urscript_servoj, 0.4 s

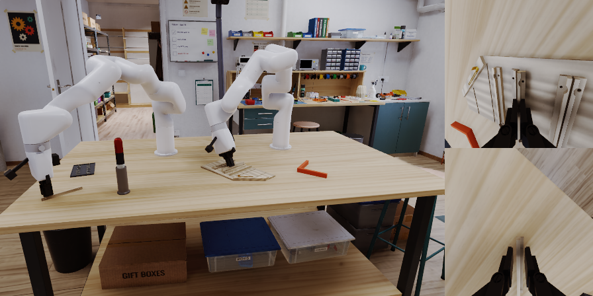R joints -23 47 -24 84 22 54 0, 534 -747 802, -1 0 -100, -81 -59 0, 18. L joints 29 25 31 122 -53 51 42, 369 -37 804, 36 24 -90, -75 -50 -43, 3. Camera 1562 -283 1245, -94 17 -30, 17 98 0
servoj([-0.4023, 0.8163, -0.4272, 1.4694, 0.3783, 0.9425, 0.0034]) # right
rq_move(204) # right
servoj([0.5061, 0.4364, 0.5490, 2.1358, -0.9175, 0.8952, 0.7258]) # left
rq_move(246) # left

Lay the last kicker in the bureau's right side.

servoj([-0.4059, 0.8340, -0.4184, 1.4751, 0.3869, 0.9150, -0.0018]) # right
servoj([0.5106, 0.4459, 0.5442, 2.1341, -0.9283, 0.8894, 0.7350]) # left
rq_move(255) # left
